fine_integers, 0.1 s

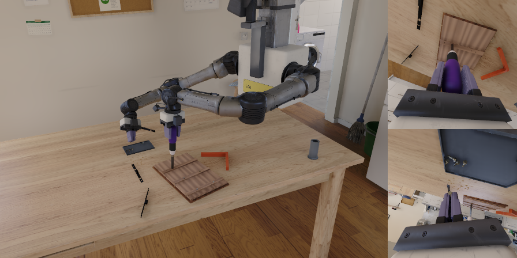R 671 -301 77, 32 58 -75, -92 2 -38, 2. L 600 -17 188, 10 0 -99, -99 -3 -10, 34. Base. Camera 1201 984 763, -52 -73 -43, -80 60 -4
67093,-30052,7704,-18027,16267,2033,192,60033,-1699,18792,-21989,21430,-1124,3425,0,0,0

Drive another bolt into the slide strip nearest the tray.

67251,-28428,8150,-18370,14930,460,303,58091,-1712,18361,-21340,20881,-2441,145,-1,5,3
